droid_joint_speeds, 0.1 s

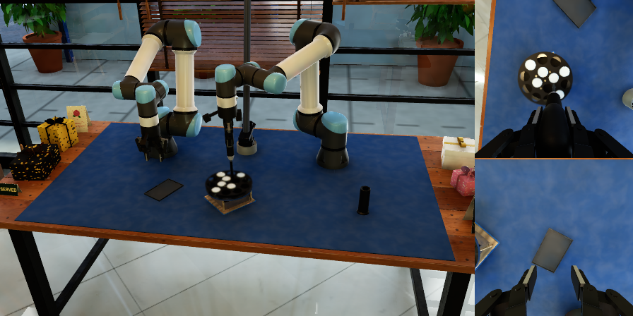R joints -3 -13 125 112 90 -3, 434 -305 950, 1 0 -100, 0 -100 0, 52. L joints 36 5 96 101 90 -40, 404 8 1032, -2 0 -100, -97 -26 2, 34. Camera 2000 385 1867, -85 -19 -49, -19 98 -4

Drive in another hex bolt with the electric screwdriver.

[0.00, 0.00, 0.00, 0.00, 0.00, 0.00, 0.39, 0.00, 0.01, -0.01, 0.00, 0.00, 0.00, 0.71]
